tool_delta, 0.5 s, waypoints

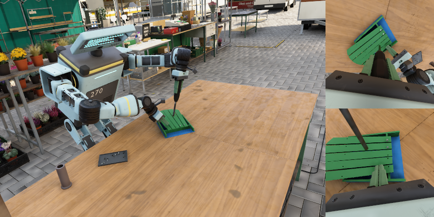R -37 667 1254, 56 79 25, 42 -1 -91, 0. L 43 493 1318, -23 97 -13, -56 -24 -80, 33. Base. Camera 1484, -4 41 91, 100 9 0

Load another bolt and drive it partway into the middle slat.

R440525440503485470509 L451558490472486501467 B500500500
